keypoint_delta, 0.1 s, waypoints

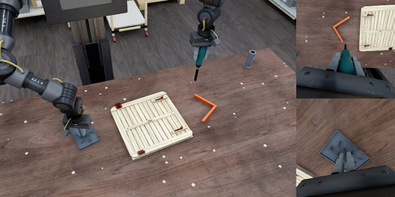R -298 979 672, 0 100 6, -100 0 7, 9. L 240 722 910, -1 100 0, -99 -1 -14, 34. Base. Camera 1007, 1 74 67, 100 -1 0

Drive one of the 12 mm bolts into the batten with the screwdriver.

R499501500505500499496500500 L499499499535500506467500496 B500500500
